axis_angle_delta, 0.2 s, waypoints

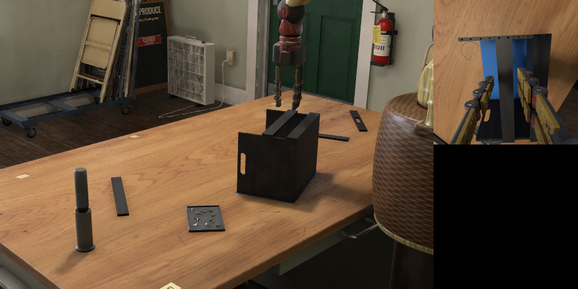R 530 44 249, 0 -1 -100, -92 -39 0, 42. Base. Camera -638 1502 778, 67 -66 -34, -70 -71 1

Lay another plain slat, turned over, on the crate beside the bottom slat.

position: 0.7 -1.8 0.6; rotation: 0.94 0.02 0.35 0.4; gripper: 4.7
